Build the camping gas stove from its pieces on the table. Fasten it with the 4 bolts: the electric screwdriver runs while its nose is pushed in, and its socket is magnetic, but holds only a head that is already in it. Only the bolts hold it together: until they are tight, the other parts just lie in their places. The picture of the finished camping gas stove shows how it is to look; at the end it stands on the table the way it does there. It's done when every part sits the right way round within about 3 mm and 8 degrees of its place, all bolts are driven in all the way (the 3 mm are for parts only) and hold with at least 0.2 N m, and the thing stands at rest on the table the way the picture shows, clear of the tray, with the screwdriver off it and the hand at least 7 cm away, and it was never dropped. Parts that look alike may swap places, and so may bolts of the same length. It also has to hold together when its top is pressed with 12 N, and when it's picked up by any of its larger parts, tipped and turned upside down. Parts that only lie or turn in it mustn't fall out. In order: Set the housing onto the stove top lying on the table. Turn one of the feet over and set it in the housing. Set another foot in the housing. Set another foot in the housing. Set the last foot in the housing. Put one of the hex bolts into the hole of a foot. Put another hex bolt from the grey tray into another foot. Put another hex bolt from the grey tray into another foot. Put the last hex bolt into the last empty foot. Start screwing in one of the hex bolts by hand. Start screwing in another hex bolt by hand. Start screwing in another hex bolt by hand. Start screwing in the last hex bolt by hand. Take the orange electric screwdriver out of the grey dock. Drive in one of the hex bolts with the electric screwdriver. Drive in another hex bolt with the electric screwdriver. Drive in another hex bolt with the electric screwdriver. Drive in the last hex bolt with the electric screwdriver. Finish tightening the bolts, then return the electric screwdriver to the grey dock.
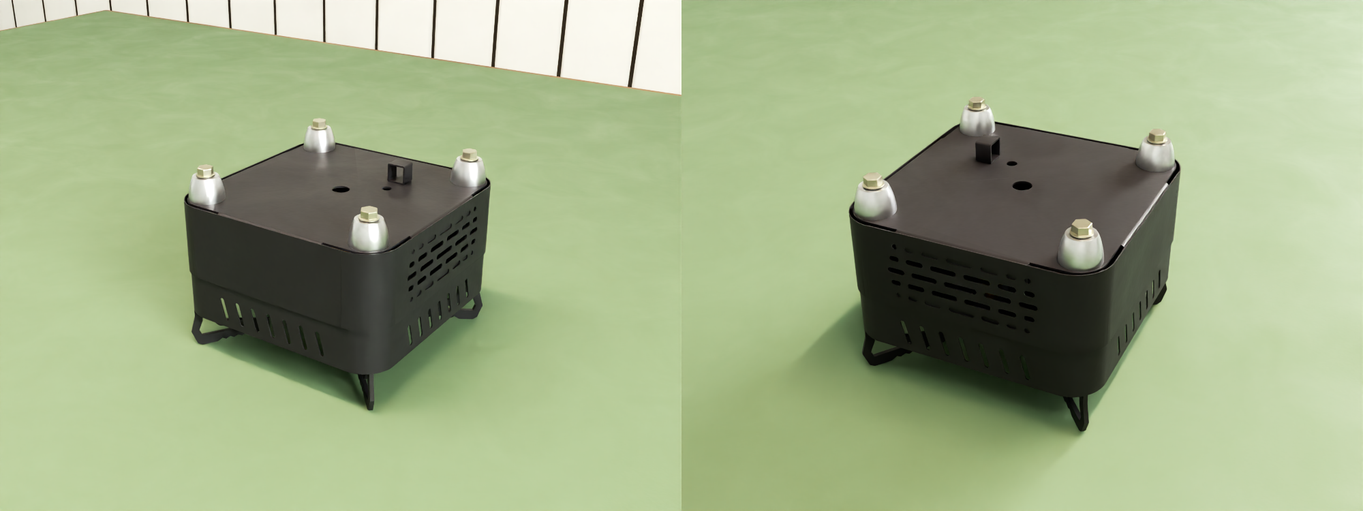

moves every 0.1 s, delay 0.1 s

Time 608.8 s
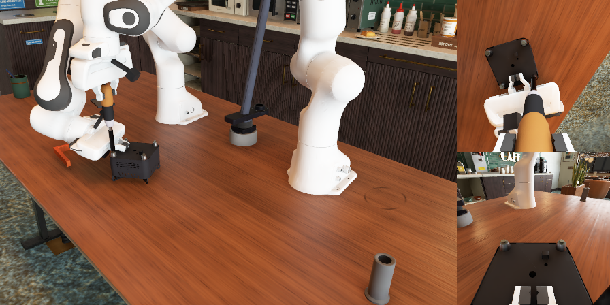C525 R425628528595525484483500401005e401517602 L417586519497600501458500409034e531493514

hold
hold
hold
hold
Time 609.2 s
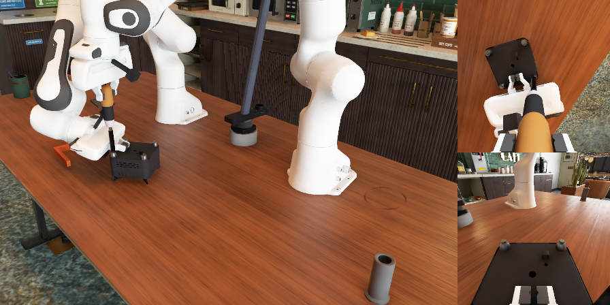C525 R425628528595525484483500401005e401517602 L418586519497600501458500409034e531493514

hold
hold
hold
L499499499
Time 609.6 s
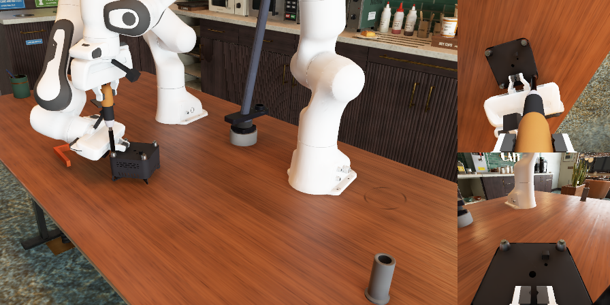C525 R425628528595525484483500401005e401517602 L418586519497600501458500409034e531493514

L498498499
hold
hold
hold
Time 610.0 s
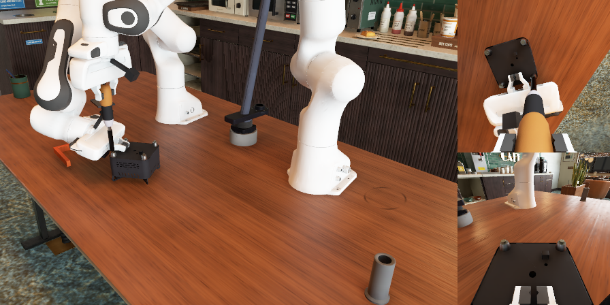C525 R425628528595525484483500401005e401517602 L417586518497600501458500409034e531493514

hold
hold
hold
hold
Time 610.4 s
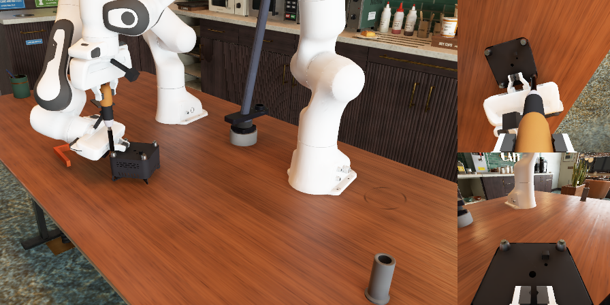C525 R425628528595525484483500401005e401517602 L417586518497600501458500409034e531493514

hold
hold
hold
L500500500
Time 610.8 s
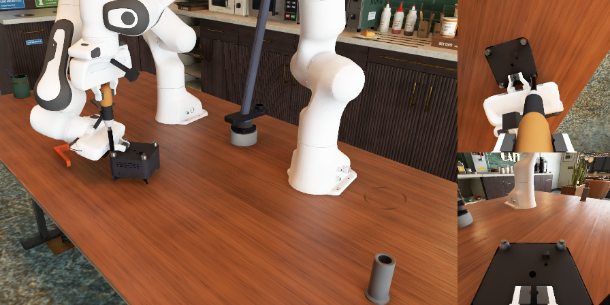C525 R425628528595525484483500401005e401517602 L417586518497600501458500409034e531493514

L500503500
L500505500
L500506500
L500508500
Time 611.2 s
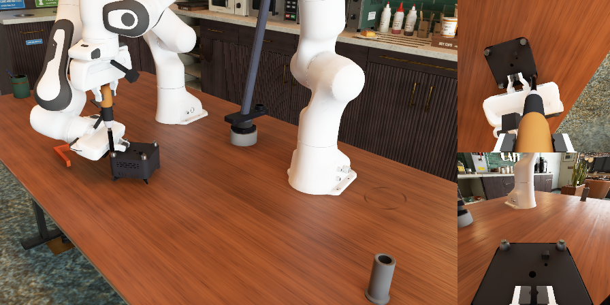C525 R425628528595525484483500401005e401517602 L417587518497600501458500409034e530493514

hold
L501506499
L501507499
hold
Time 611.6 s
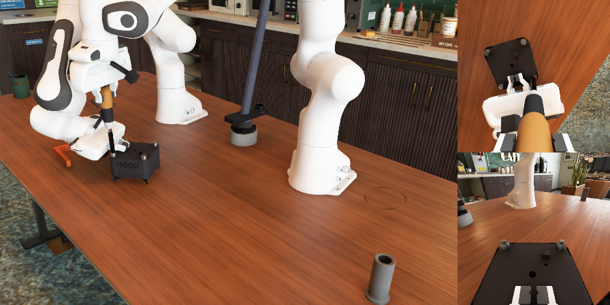C525 R425628528595525484483500401005e401517602 L417588518497600502458500409034e530494514

L500505500
L500506500
L500507500
hold
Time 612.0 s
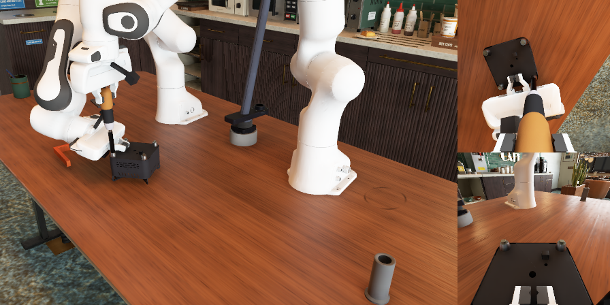C525 R425628528595525484483500401005e401517602 L417588518497600502458500409034e530494514

L500507499
hold
L500508499
hold
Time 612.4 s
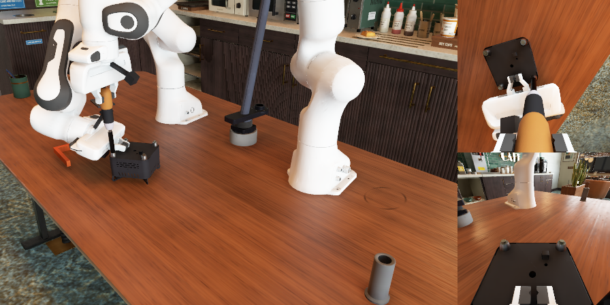C525 R425628528595525484483500401005e401517602 L417588518498600502458501409034e530494514

L501508500
hold
hold
hold
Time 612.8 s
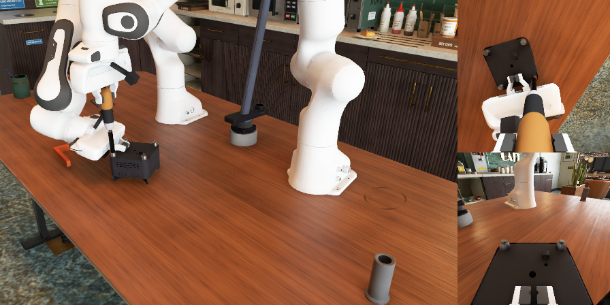C525 R425628528595525484483500401005e401517602 L417588518497600502458500409034e530494514

hold
hold
hold
hold
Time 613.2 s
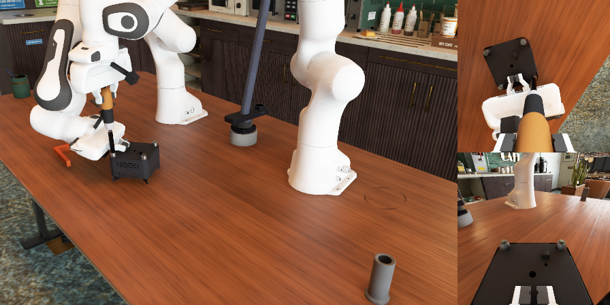C525 R425628528595525484483500401005e401517602 L417588518497600502458500409034e530494514

hold
L500507499
L500504499
L501500499
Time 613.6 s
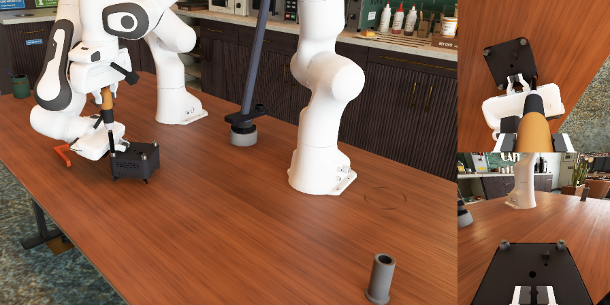C525 R425628528595525484483500401005e401517602 L417588518497600502458501409034e530494514

L500494500
L500489500
L500480499
L502471501
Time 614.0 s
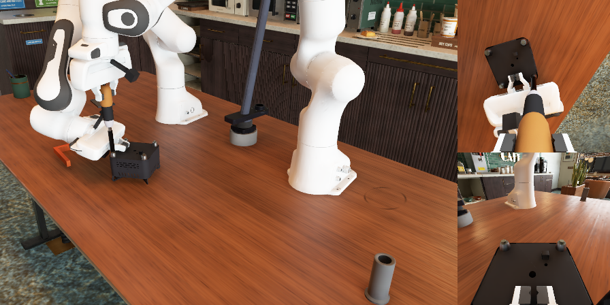C525 R425628528595525484483500401005e401517602 L417584518497600502458500409034e532493514

L509474507
L515481515
L520490524
L518496530
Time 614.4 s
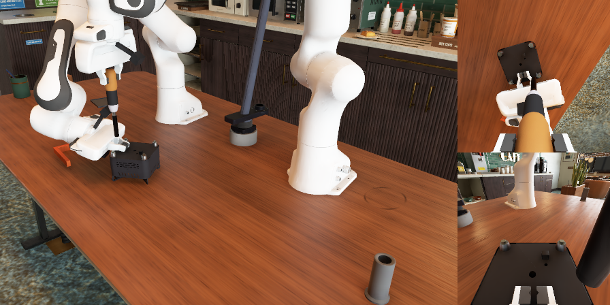C525 R425628528595525484483500401005e401517602 L423575524496600502458500409034e540490518

L508499533
L497500532
L491500525
L490500518
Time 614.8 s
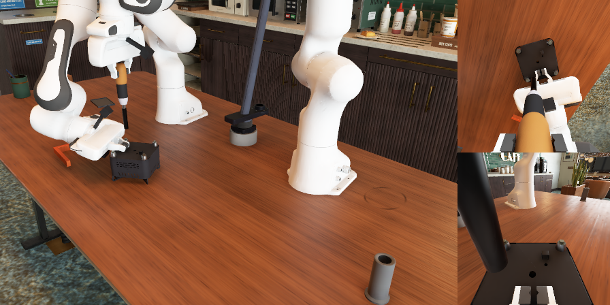C525 R425628528595525484483500401005e401517602 L424575536497600501458500409034e540489520

L493500512
L496500508
L498500504
hold
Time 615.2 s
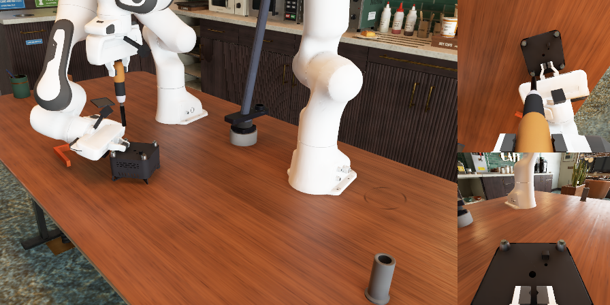C525 R425628528595525484483500401005e401517602 L421576541497600501458500409034e537491520

hold
hold
hold
hold
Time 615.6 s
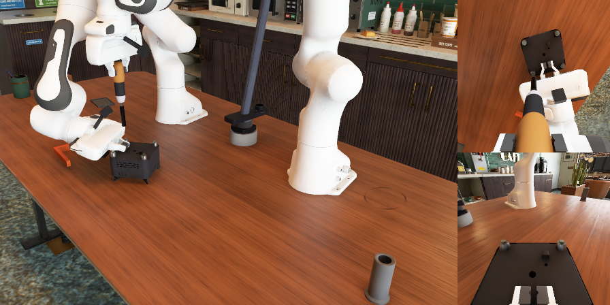C525 R425628528595525484483500401005e401517602 L421576541497600501458500409034e536491520

hold
hold
hold
hold
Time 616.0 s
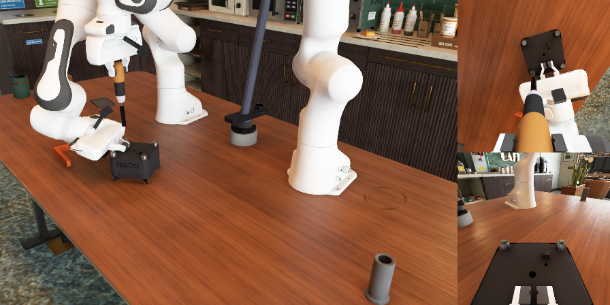C525 R425628528595525484483500401005e401517602 L421576541497600501458500409034e536491520

hold
hold
hold
hold
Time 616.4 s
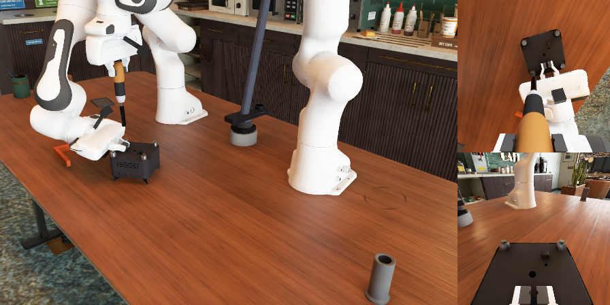C525 R425628528595525484483500401005e401517602 L421576541497600501458500409034e536491520

hold
hold
hold
hold
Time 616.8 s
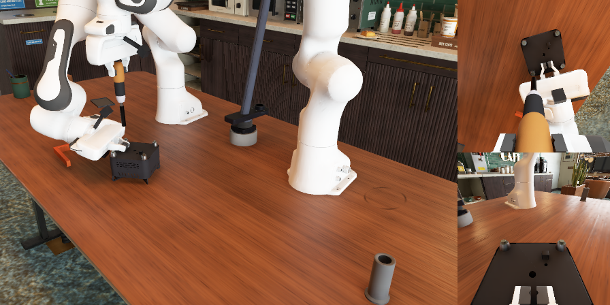C525 R425628528595525484483500401005e401517602 L421576541497600501458500409034e536491520

hold
hold
hold
hold
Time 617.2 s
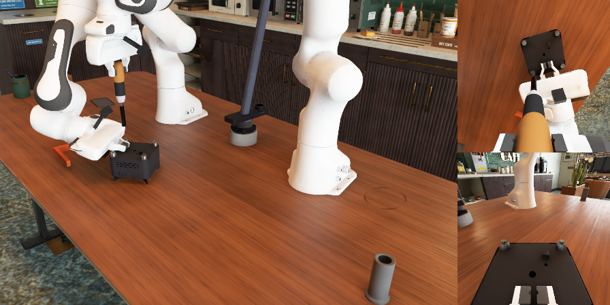C525 R425628528595525484483500401005e401517602 L421576541497600501458500409034e536491520

hold
hold
hold
hold
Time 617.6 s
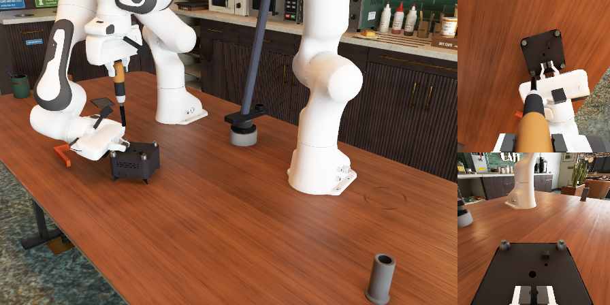C525 R425628528595525484483500401005e401517602 L421576541497600501458500409034e536491520

hold
hold
hold
hold
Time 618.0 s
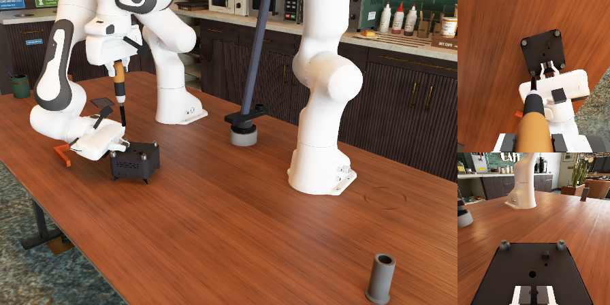C525 R425628528595525484483500401005e401517602 L421576541497600501458500409034e536491520

hold
hold
hold
hold
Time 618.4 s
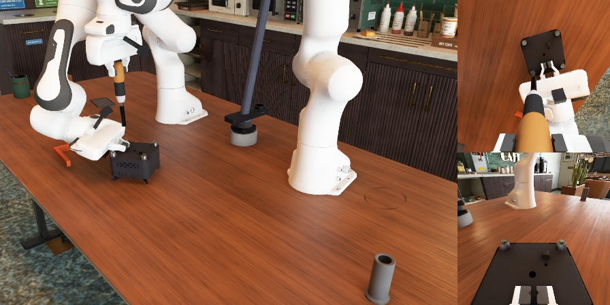C525 R425628528595525484483500401005e401517602 L421576541497600501458500409034e536491520

hold
hold
hold
hold
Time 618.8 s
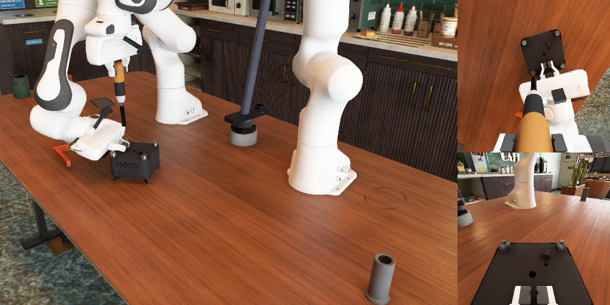C525 R425628528595525484483500401005e401517602 L421576541497600501458500409034e536491520

hold
hold
hold
hold
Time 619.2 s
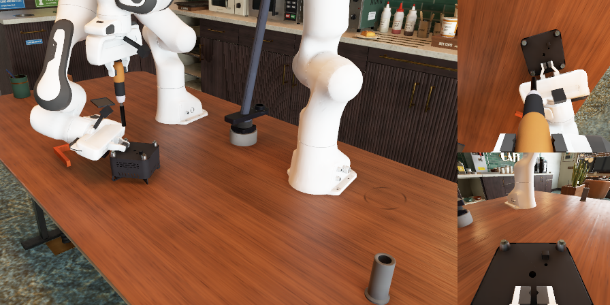C525 R425628528595525484483500401005e401517602 L421576541497600501458500409034e536491520

hold
hold
L500503501
L500507501500499500500
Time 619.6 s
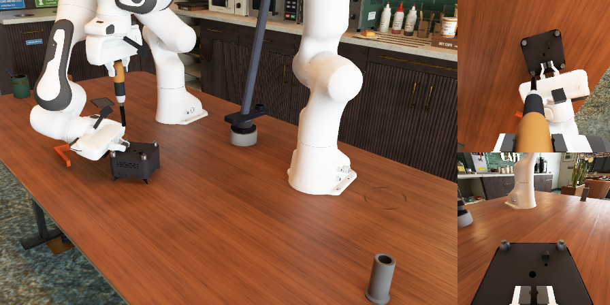C525 R425628528595525484483500401005e401517602 L421576541497600501458500409034e536491520

L500512501
L500515500
L500516500
L499512500
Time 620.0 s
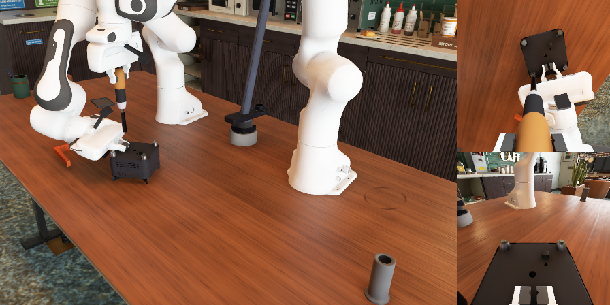C525 R425628528595525484483500401005e401517602 L421583541497600501459500409034e534492519

L500508501
L500506500
L500504500
L500502500
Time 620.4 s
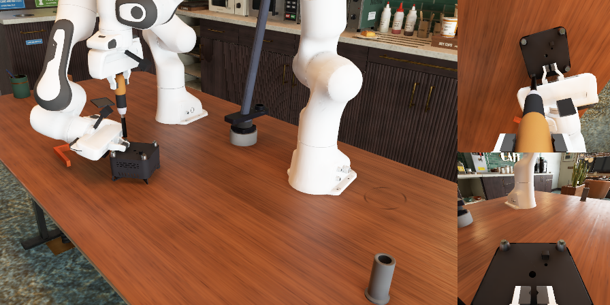C525 R425628528595525484483500401005e401517602 L421586541497600501459500409034e533492519

L500501500
L500501500
L500501500
hold
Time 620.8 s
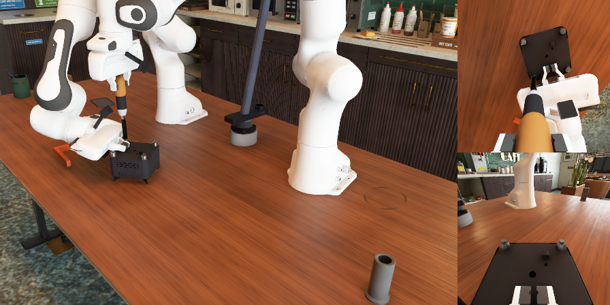C525 R425628528595525484483500401005e401517602 L421587541497600501459500409034e532492519

hold
hold
hold
hold
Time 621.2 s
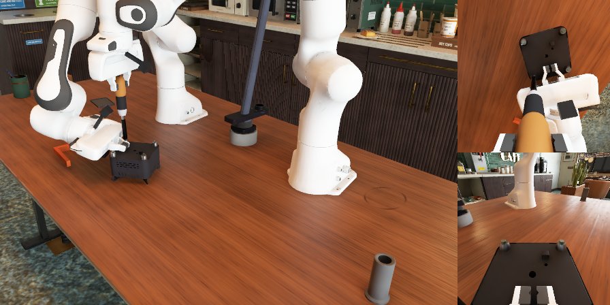C525 R425628528595525484483500401005e401517602 L421587541497600501459500409034e532492519

hold
hold
hold
hold
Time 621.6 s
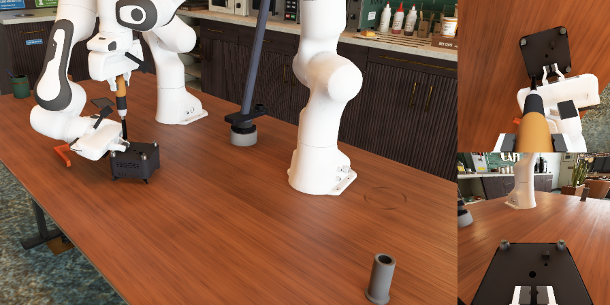C525 R425628528595525484483500401005e401517602 L421587541497600501459500409034e532492519

hold
L500502500
L500505500
L500508500
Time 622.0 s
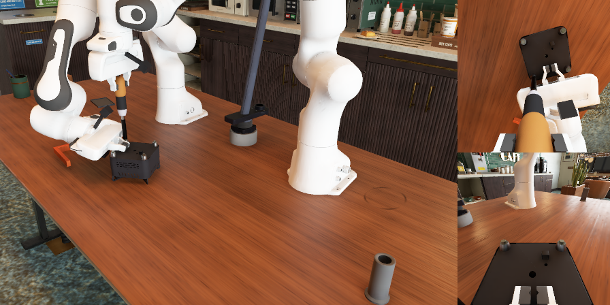C525 R425628528595525484483500401005e401517602 L421587542497600501459500409034e532492519

L500508500
hold
L501507500
hold
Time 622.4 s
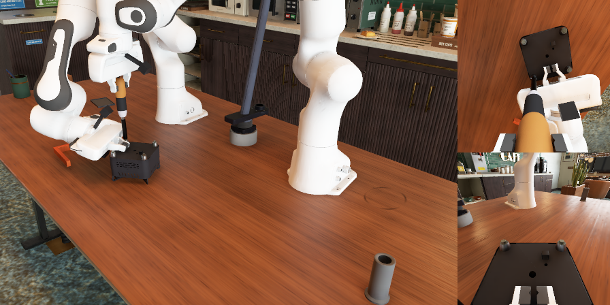C525 R425628528595525484483500401005e401517602 L421588542497600501459500409034e531493519

hold
L500505500
L500506500
L500507500
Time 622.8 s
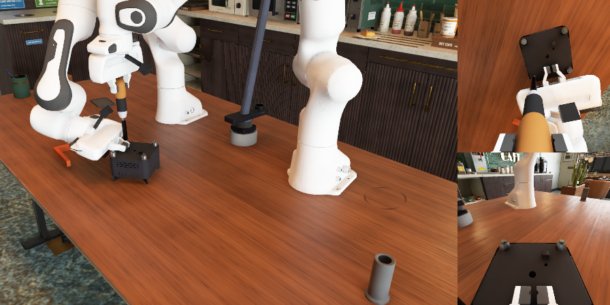C525 R425628528595525484483500401005e401517602 L421588542497600501459500409034e531493519

L500507499
hold
L501508500
L501508500
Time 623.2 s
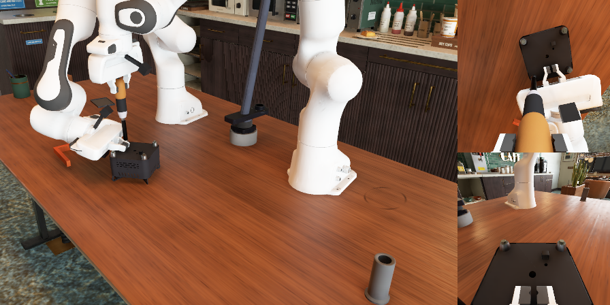C525 R425628528595525484483500401005e401517602 L421588542497600501459500409034e531493519

hold
hold
hold
hold
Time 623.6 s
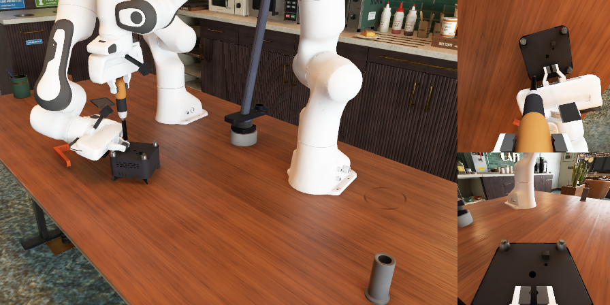C525 R425628528595525484483500401005e401517602 L421588542497600501459500409034e531493519

hold
hold
hold
hold
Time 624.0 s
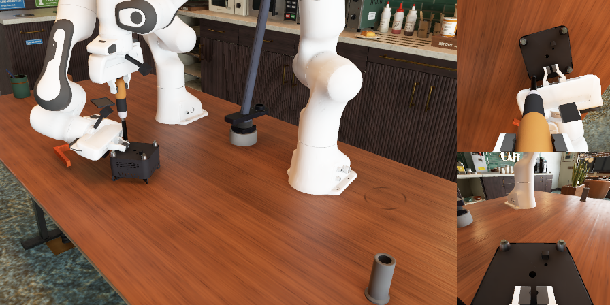C525 R425628528595525484483500401005e401517602 L421588542497600501459500409034e531493519

hold
hold
L500506499
L501502499
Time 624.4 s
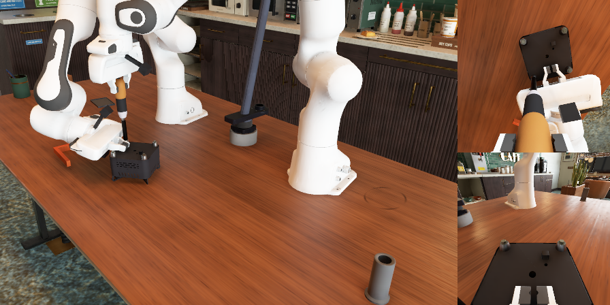C525 R425628528595525484483500401005e401517602 L421588542497600501459500409034e531493519

L501497499
L501492500
L502486500500501500500
L502475500
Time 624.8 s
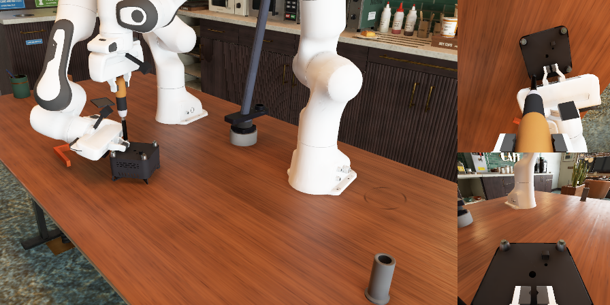C525 R425628528595525484483500401005e401517602 L421587542496600502459500409034e532492519

L507473499500500500500
L520479496
L533485494
L540492492
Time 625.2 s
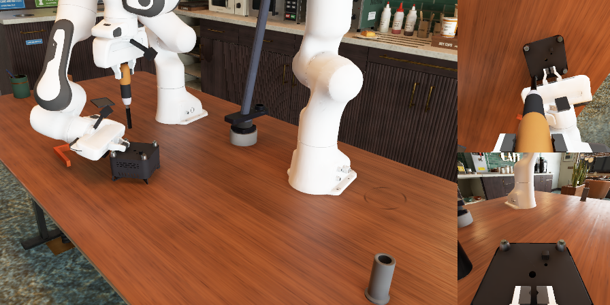C525 R425628528595525484483500401005e401517602 L427577540496600502458500409034e540490521

L539498492
L530501494
L520501497
L512500498
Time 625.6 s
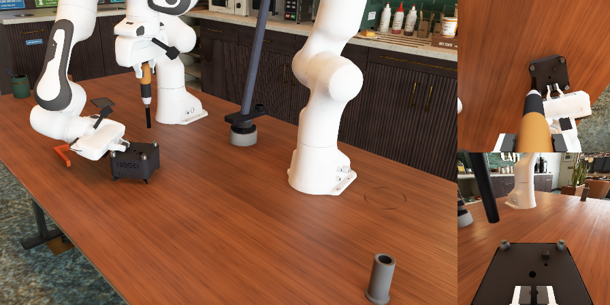C525 R425628528595525484483500401005e401517602 L443576538496600502458500409034e558486526

L507500499
L503500500
hold
hold
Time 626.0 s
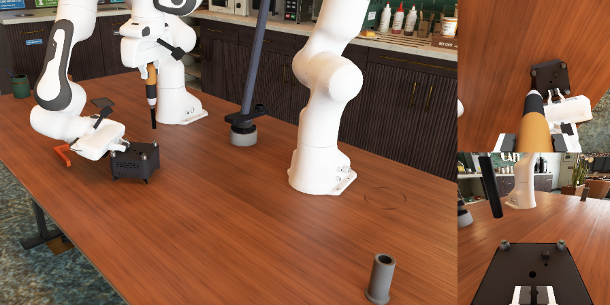C525 R425628528595525484483500401005e401517602 L445576538497600502458500409034e559486526

hold
hold
hold
hold
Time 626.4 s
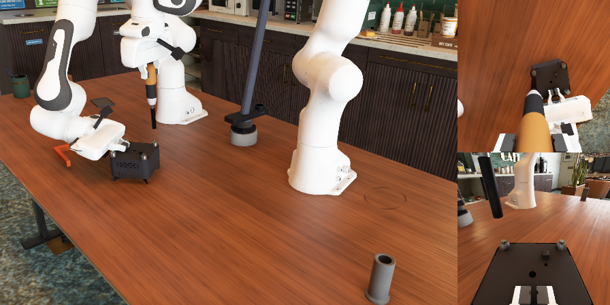C525 R425628528595525484483500401005e401517602 L444576538497600502458500409034e559486526

hold
hold
hold
hold
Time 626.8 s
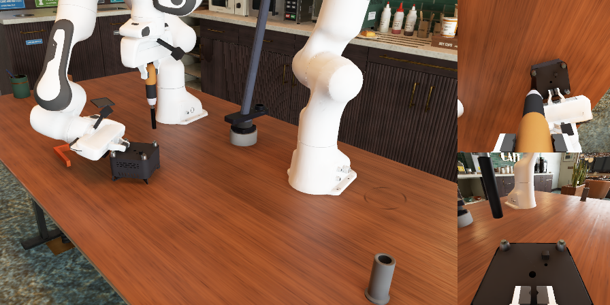C525 R425628528595525484483500401005e401517602 L444576538497600502458500409034e559486526

hold
hold
hold
hold
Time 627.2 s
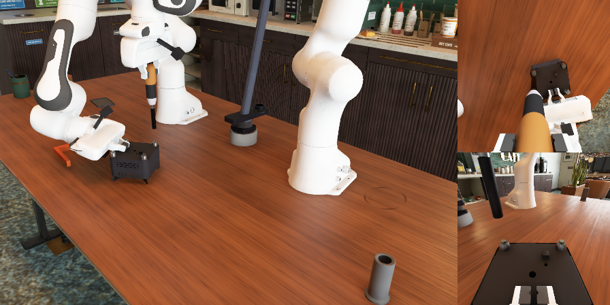C525 R425628528595525484483500401005e401517602 L444576538497600502458500409034e559486526

hold
hold
hold
hold
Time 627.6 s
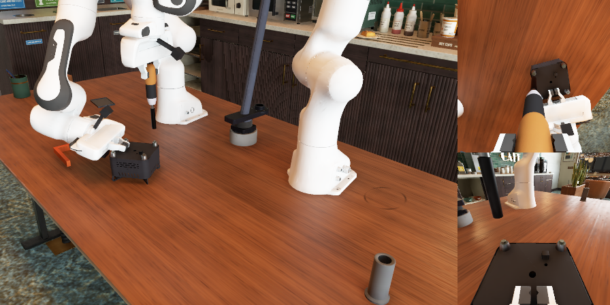C525 R425628528595525484483500401005e401517602 L444576538497600502458500409034e559486526

hold
hold
hold
hold
